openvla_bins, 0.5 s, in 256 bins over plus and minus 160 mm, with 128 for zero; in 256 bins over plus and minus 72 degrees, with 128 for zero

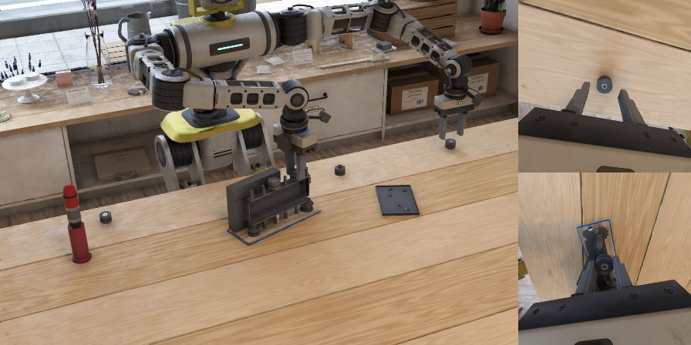R 92 -1 1811, 5 88 48, 63 35 -70, 29. L 573 -118 2153, 3 88 47, -93 20 -30, 52. Base. Camera 1752, -4 -88 -47

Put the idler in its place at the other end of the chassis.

128 122 124 128 128 128 90 129 144 137 128 128 128 120 128 128 128
